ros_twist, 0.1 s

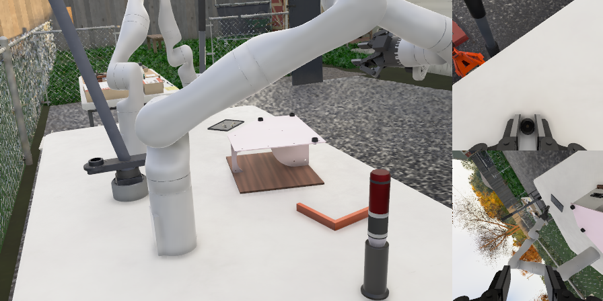R 639 -164 348, -18 98 -11, -53 -20 -83, 40. L 415 743 33, 33 37 -87, 75 -66 0, 16. Camera -79 -1207 510, 28 91 -32, 95 -31 -6

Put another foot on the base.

right_twist: {linear: {x: -0.103, y: -0.126, z: 0.041}, angular: {x: -0.33, y: -0.03, z: -0.28}}
right_gripper: {position: 0.039}
left_twist: {linear: {x: 0.002, y: -0.051, z: 0.084}, angular: {x: 0.00, y: 0.04, z: -0.18}}
left_gripper: {position: 0.001}
